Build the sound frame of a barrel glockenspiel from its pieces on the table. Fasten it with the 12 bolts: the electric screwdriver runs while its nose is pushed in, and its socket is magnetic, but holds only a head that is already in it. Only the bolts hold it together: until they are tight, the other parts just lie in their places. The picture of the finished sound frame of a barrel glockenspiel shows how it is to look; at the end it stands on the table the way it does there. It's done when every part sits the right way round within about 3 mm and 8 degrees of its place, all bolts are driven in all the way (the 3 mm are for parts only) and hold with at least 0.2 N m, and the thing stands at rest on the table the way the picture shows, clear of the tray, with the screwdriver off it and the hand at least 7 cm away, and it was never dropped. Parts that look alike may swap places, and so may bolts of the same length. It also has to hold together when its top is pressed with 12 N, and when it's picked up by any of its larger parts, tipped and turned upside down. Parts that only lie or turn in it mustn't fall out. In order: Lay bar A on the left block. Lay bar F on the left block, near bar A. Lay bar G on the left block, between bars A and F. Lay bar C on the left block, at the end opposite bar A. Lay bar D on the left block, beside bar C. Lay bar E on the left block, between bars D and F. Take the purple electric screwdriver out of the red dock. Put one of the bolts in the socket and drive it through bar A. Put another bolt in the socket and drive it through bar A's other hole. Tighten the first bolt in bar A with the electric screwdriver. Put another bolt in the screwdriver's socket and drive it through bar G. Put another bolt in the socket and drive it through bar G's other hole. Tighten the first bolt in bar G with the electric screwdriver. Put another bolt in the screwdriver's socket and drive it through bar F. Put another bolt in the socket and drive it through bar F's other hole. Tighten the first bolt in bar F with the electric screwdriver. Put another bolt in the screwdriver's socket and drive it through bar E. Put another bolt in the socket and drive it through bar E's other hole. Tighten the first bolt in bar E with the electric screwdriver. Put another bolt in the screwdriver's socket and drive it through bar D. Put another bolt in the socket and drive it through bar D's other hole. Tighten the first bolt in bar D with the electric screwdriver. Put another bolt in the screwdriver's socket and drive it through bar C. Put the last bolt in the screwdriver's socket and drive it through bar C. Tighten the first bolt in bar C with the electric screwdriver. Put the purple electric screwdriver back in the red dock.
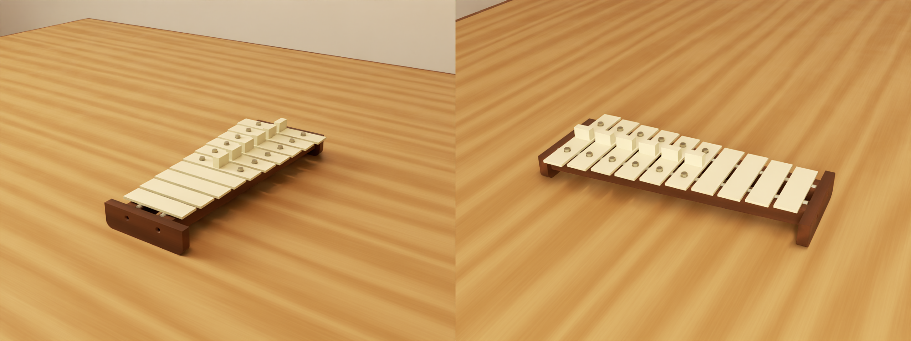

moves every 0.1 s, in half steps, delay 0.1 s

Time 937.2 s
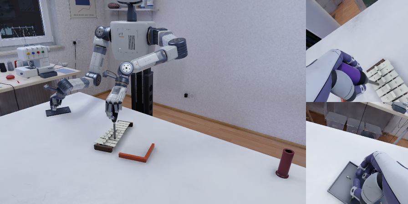C523 R337654585475595481440500580000t517536606i519558608m506544574r490541566l478539560e391620651 L454617491500600500537500593027t515478624i523435625m506435625r490456556l478458551e534548551

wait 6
L502508501
L500504500501496498500e496494498
Re500498500 L500500500501492498500
L500498500500490500500
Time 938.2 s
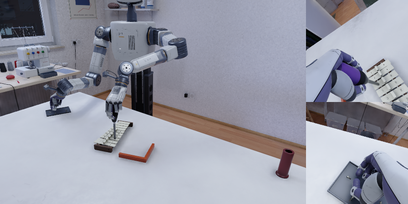C523 R338654585475595481440500580000t517536606i519558608m506544574r490541566l478539560e391621651 L454617491500600500535500594027t515478624i523435625m506435625r490456556l478458551e534547551

L502498501500494500500
L501500503500508500500
L500498500500512500500
L500498500500498500500
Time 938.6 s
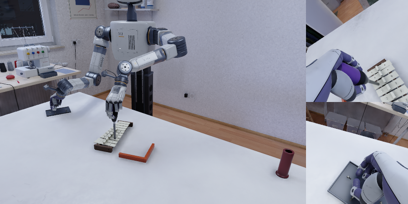C523 R337654585475595481440500580000t517536606i519558608m506544574r490541566l478539560e391620651 L454617491500600500536500593027t515478624i523435626m506435625r490456556l478458551e534546551

L500498500500490500500
L499496502500504500500
L500496500500514500500
L503496499500500500500
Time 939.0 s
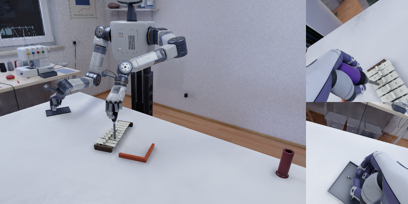C523 R337654585475595481440500580000t517536606i519558608m506544574r490541566l478539560e391620651 L454617491500600500537500593027t515478624i523435626m506435626r490456556l478458551e534546551

L502494501500488500500
L499494502500500500500
L499494502501512498500
L502494501501502498500
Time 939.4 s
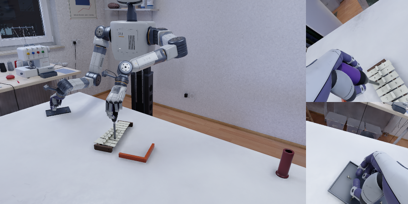C523 R337654584475595481440500580000t517536606i519558608m506544574r490541566l478539560e391620651 L454617491500600500536500593027t514478624i523435626m507435626r490456556l478458551e535547551

L500492500500490500500t502465487i498516494
L499492502500496500500
L499492502500506500500
hold
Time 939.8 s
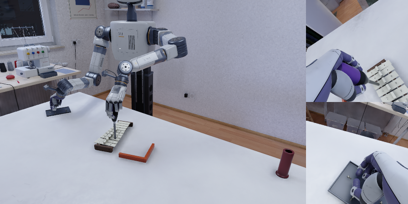C523 R337654585475595481440500580000t517536606i519558608m506544574r490541566l478539560e391620651 L454616491500600501535499594027t514478624i524435625m507435626r490456556l478458551e534546551

L502496501500502500500
L500498500
hold
hold
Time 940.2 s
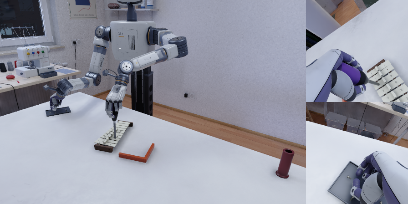C523 R337654585475595481440500580000t517536606i519558608m506544574r490541566l478539560e391620651 L454616491500600501537499593027t514478624i524435625m507435626r490456556l478458551e535546551

hold
L500496500
L499490502
L495482502
L485478504
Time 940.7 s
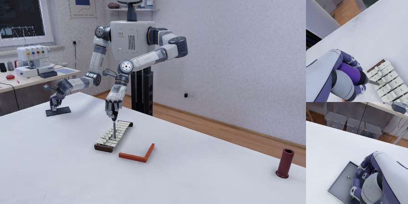C523 R337654585475595481440500580000t517536606i519558608m506544574r490541566l478539560e391620651 L454615491500600501537499593027t514478624i524435625m507435626r490456556l478458551e535546551

L473478506t503465486
L464482508
L460486511501500498500
L462494512t503465487
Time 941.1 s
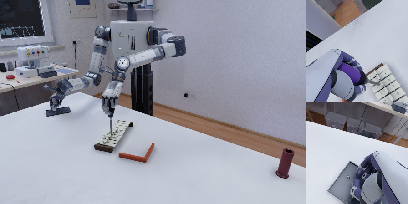C523 R337654585475595481440500580000t517536606i519558608m506544574r490541566l478539560e391620651 L448611492500600501537499593027t514478624i524435625m507435626r490456556l478458551e529545550

L467498510
L477500507
L482500505e484494497
Re498500499 L489502504
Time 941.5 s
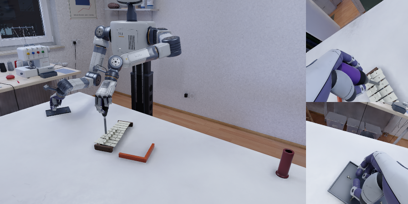C523 R337654585475595481440500580000t517536606i519558608m506544574r490541566l478539560e391621651 L441611494501600501537499593027t515478624i524435625m507435626r490456556l478458551e524545549

L492500503e494500499
Re502490501 L497498501
L501504503m499514494
hold
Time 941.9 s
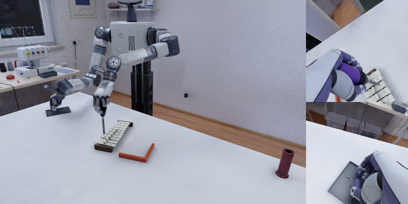C523 R337654585475595481440500580000t517536606i519558608m506544574r490541566l478539560e391620651 L440612494501600501537499593027t515478624i524435625m507435626r490456556l478458551e523544549

hold
hold
hold
hold
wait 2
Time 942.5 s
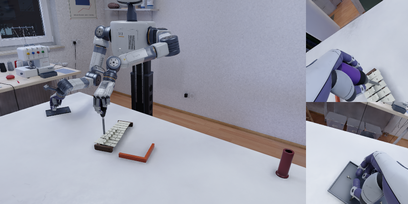C523 R337654585475595481440500580000t517536606i519558608m506544574r490541566l478539560e391620651 L440612494501600501537499593027t515478624i524435625m506435625r490456556l478458551e523545549

hold
hold
hold
Lt504465486
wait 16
Lt503465487
L500498500
L502502501
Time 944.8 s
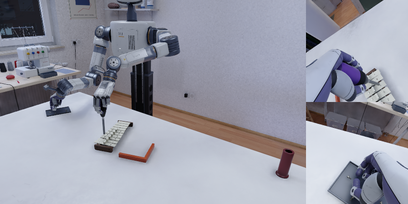C523 R337654585475595481440500580000t517536606i519558608m506544574r490541566l478539560e391620651 L440612494501600501537499593027t515477624i524435625m506435625r490456556l478458551e523545549

L501506503
L501508503
L501508503
L501506503
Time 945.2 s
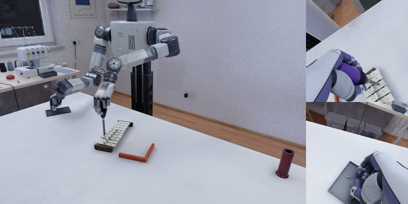C523 R337654585475595481440500580000t517536606i519558608m506544574r490541566l478539560e391620651 L440614494501600501537499593027t515477624i524435625m506435625r490456556l478458551e524546549

L500506500i497516494
L500506500
hold
L499500502
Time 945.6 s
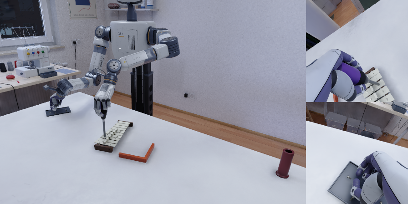C523 R337654585475595481440500580000t517536606i519558608m506544574r490541566l478539560e391620651 L440616494501600501537499593027t515477624i524435625m506435625r490456556l478458551e523547550

hold
hold
L502498501
hold
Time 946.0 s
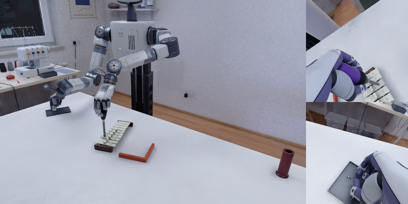C523 R337654585475595481440500580000t517536606i519558608m506544574r490541566l478539560e391620651 L440616495501600501537499593027t515477624i524435625m506435625r490456556l478458551e523547550

hold
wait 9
L499500502t502465487
hold
hold
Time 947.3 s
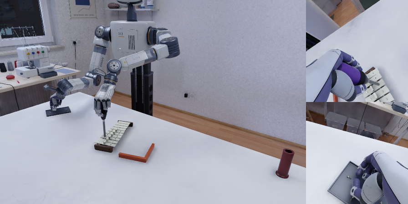C523 R337654585475595481440500580000t517536606i519558608m506544574r490541566l478539560e391620651 L440616495501600501537499593027t515477624i524435625m506435625r490456556l478458551e523547550

hold
hold
L500500500
hold
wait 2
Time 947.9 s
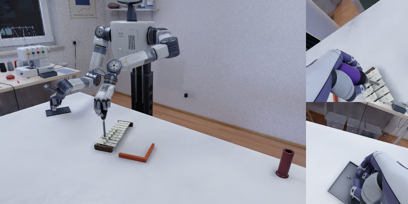C523 R337654585475595481440500580000t517536606i519558608m506544574r490541566l478539560e391620651 L440616495501600501537499593027t515477624i524435625m506435625r490456556l478458551e523547550

L500500500500502500500
L500500500500508500500
L500500500500516500500
L500500500500524500500
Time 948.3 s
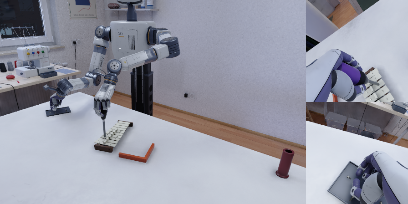C523 R337654585475595481440500580000t517536606i519558608m506544574r490541566l478539560e391620651 L440616495501600501543499590027t515477624i524435625m506435625r490456556l478458551e524547550

L499500502500530500500
L499500502500534500500
L500500500500536500500
L500498500502538501500
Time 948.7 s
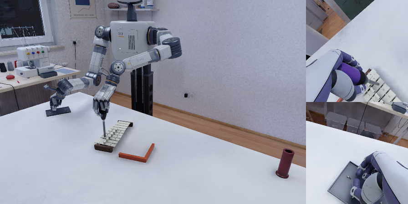C523 R337654585475595481440500580000t517536606i519558608m506544574r490541566l478539560e391620651 L440616495501600501563499577027t515477624i524435625m506435625r490456556l478458551e527548550

L499496502500538500500
L499496502499538502500
L501496503500536500500
L501496503500536500500
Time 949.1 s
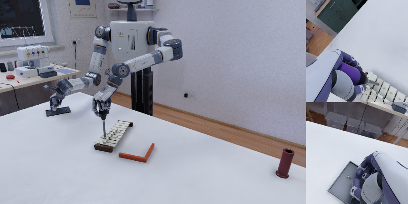C523 R337654585475595481440500580000t517536606i519558608m506544574r490541566l478539560e391620651 L440616495501600500582499557027t515477624i524435625m506435625r490456556l478458551e528550550

L499496502500538500500e494512499
L499496502500538500500
L499496502500538500500
L501496503500536500500
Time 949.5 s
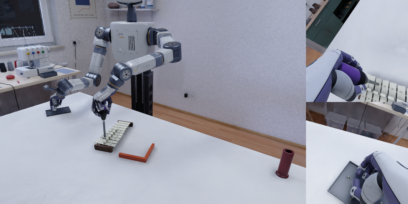C523 R337654585475595481440500580000t517536606i519558608m506544574r490541566l478539560e391621651 L440616495501600500595499532027t515477624i524435625m506435625r490456556l478458551e526554550

L501496503500534500500
L502496501500530500500
L501498503500524500500
L499498502500518500500
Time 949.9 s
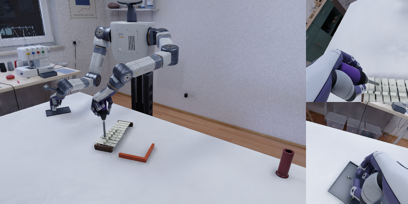C523 R337654585475595481440500580000t517536606i519558608m506544574r490541566l478539560e391621651 L440616495500600500599500511027t515477624i524435625m506435625r490456556l478458551e523557551

L500496500501512498500
hold
hold
L501496503500500500500
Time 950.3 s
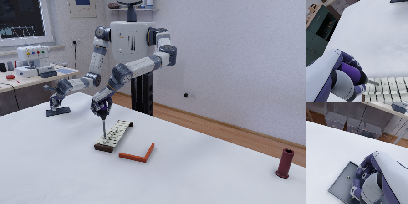C523 R337654584475595481440500580000t517536606i519558608m506544574r490541566l478539560e391621651 L440616495501600500600499505027t515477624i524435625m506435625r490456556l478458551e521557551

hold
hold
hold
hold
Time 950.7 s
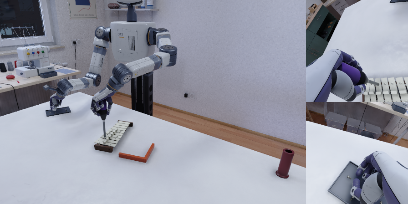C523 R337654585475595481440500580000t517536606i519558608m506544574r490541566l478539560e391621651 L440616495500600500600500505027t515477624i524435625m506435625r490456556l478458551e521557551

hold
hold
hold
hold
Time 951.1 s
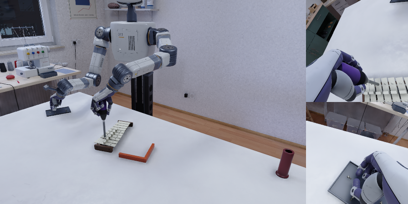C523 R337654585475595481440500580000t517536606i519558608m506544574r490541566l478539560e391621651 L440616495500600500600500505027t515477624i524435625m506435625r490456556l478458551e521557551

L500498500
hold
hold
hold
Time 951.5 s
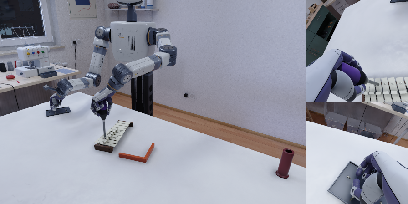C523 R337654585475595481440500580000t517536606i519558608m506544574r490541566l478539560e391621651 L440616495500600500600500505027t515477624i524435625m506435625r490456556l478458551e521558551

hold
hold
hold
hold
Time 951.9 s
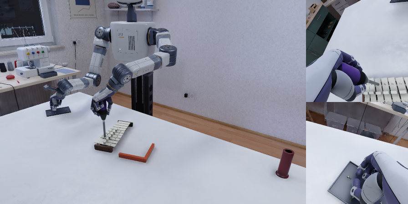C523 R337654585475595481440500580000t517536606i519558608m506544574r490541566l478539560e391621651 L440616495500600500600500505027t515477624i524435625m506435625r490456556l478458551e521558551

hold
hold
hold
L500500500
